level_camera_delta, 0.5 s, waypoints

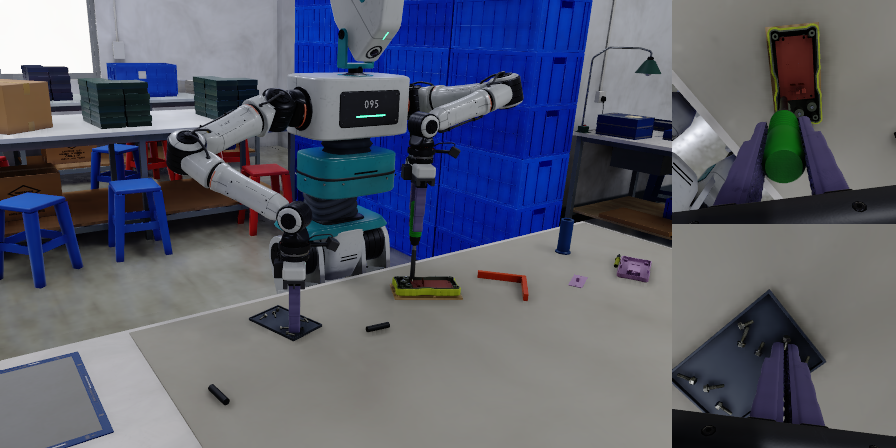R -79 626 1184, 0 100 0, 5 0 -100, 3. L 220 458 1439, -1 100 -1, 11 0 -99, 32. Base. Camera 1401, 1 31 95, 100 -3 0

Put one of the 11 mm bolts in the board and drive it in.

R500492501500499500501 L500499500500500500468 B500500500
